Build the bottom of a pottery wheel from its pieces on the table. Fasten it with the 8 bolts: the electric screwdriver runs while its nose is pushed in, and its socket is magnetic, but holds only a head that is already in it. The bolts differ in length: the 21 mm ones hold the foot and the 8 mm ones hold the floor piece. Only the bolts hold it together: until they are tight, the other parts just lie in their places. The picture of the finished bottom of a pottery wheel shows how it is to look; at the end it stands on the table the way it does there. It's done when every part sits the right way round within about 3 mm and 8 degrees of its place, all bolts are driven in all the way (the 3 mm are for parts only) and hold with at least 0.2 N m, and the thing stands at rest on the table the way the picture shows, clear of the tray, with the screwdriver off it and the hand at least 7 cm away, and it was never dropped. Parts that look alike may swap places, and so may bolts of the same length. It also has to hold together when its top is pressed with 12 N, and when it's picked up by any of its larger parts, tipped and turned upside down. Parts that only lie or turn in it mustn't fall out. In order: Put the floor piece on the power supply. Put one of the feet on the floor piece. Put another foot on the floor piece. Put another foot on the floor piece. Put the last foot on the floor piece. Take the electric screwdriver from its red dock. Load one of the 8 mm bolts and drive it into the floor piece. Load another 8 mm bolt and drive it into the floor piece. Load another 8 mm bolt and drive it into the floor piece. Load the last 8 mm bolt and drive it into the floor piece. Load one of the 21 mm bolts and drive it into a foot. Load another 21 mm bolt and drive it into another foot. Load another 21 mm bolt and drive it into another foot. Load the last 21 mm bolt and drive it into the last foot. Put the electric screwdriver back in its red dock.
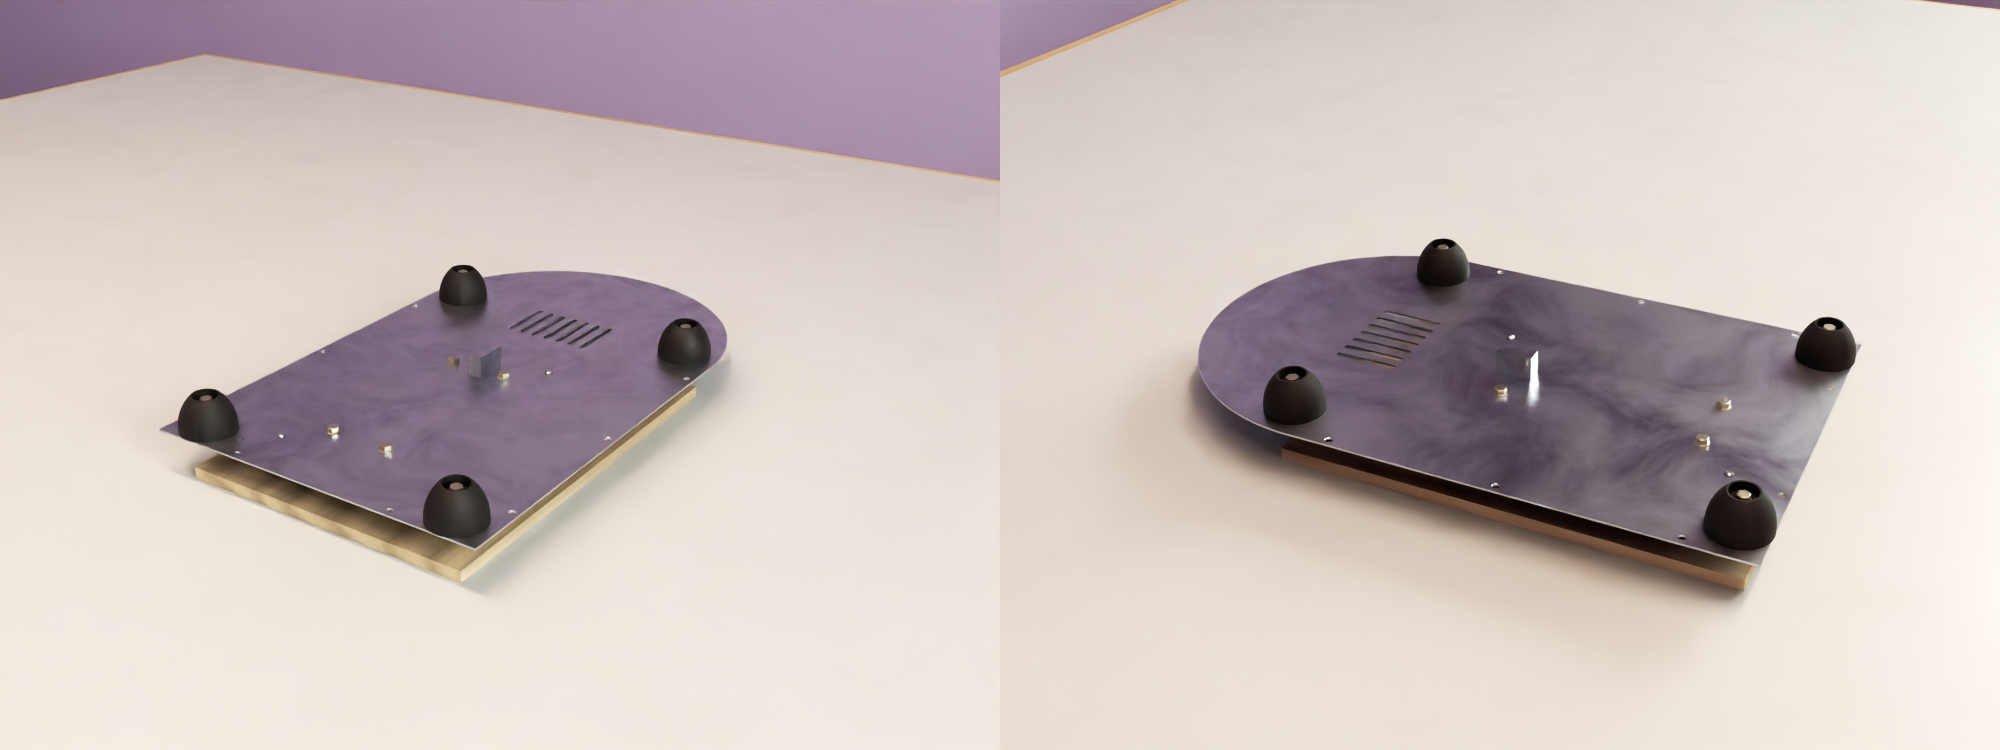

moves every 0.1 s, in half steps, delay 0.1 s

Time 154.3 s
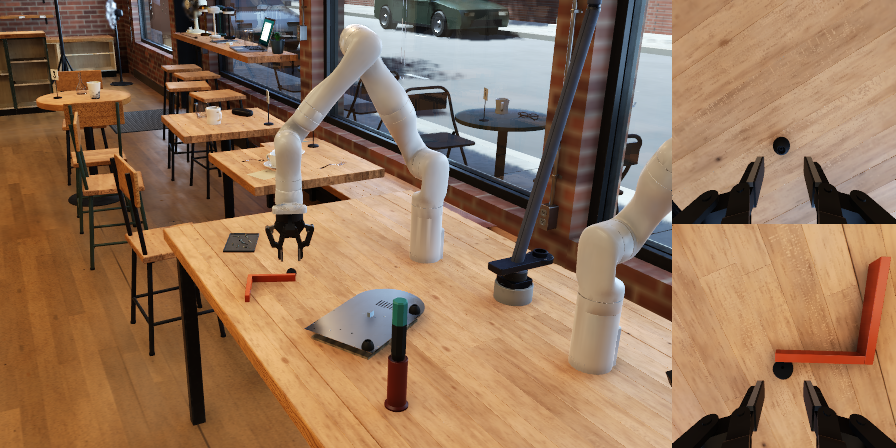C521 R466691689501600500400501492042e513548696 L656687485499600500508500600042e666544532

L503520498499498498500
L500508500
hold
hold
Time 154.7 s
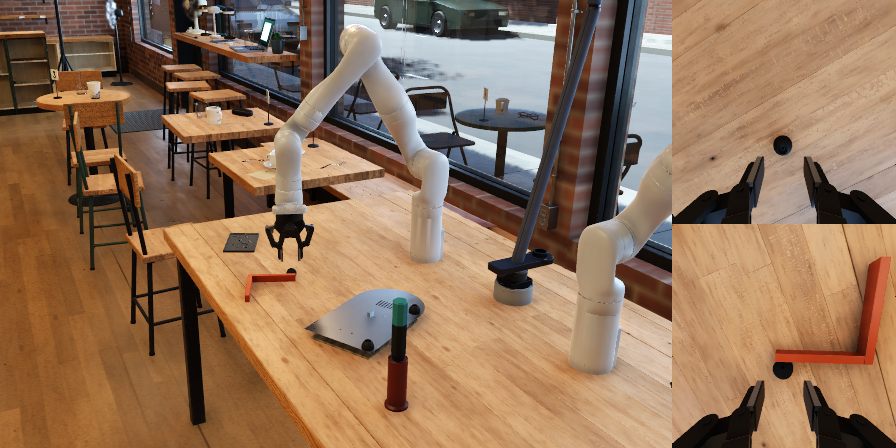C521 R466691689501600501400501492042e513548696 L657691485500600500507500600042e667546529

hold
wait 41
R500502500 L500502500
R501512502 L501514502
R499526503 L501530502
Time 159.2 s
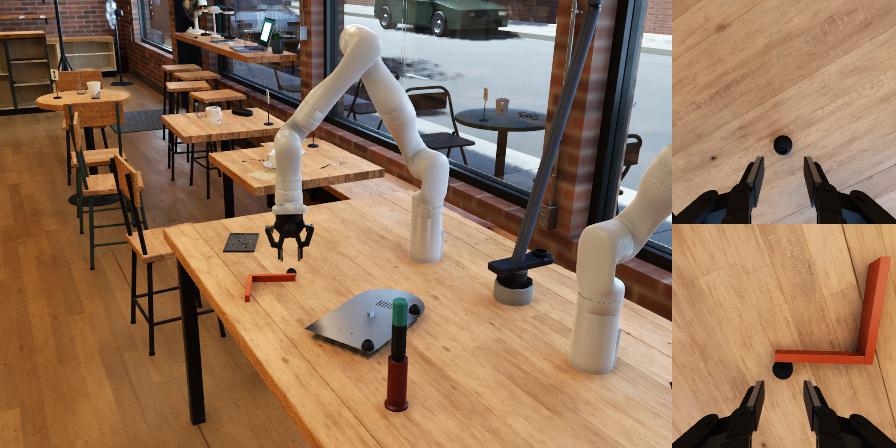C521 R465692689501600500400501492042e513548696 L657691485500600500507500600042e667546529

R499532503 L501538502
R497532499 L500538500
R502528499 L500534500
R502522499 L500528500
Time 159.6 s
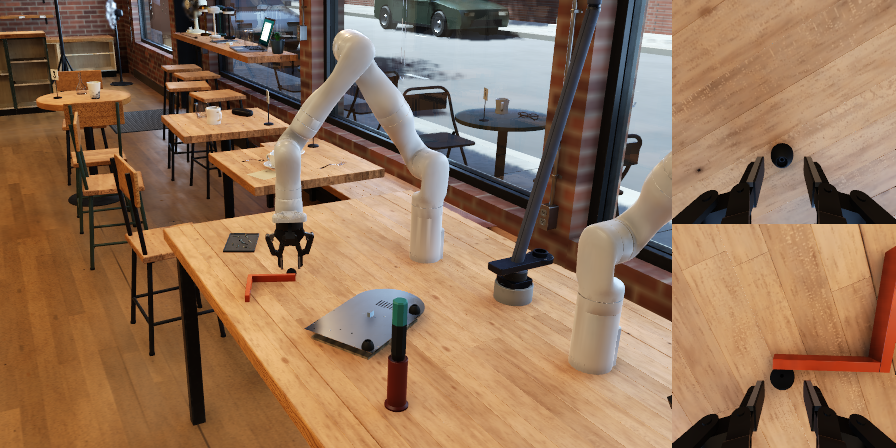C521 R465698689501600501400501492042e508551695 L657699485500600500507500600042e667549523

R500514500 L500518500
R500510500 L500512500
R500508500 L502506499
R500506500 L500504500500500500460
